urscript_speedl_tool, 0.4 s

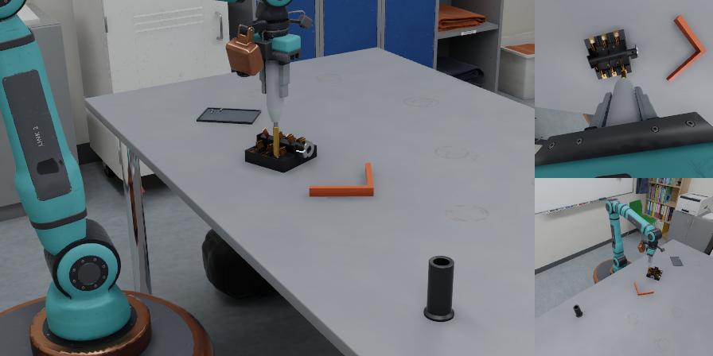R -4 578 1815, -1 100 0, 77 1 -64, 38. Base. Camera 764, -1 40 92, 100 3 0

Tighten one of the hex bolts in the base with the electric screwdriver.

speedl(in_tool([0.001, 0.004, 0.002, 0.00, 0.00, 0.00]), a=5)
rq_move(191)
set_base([0.000, 0.000, 0.000])
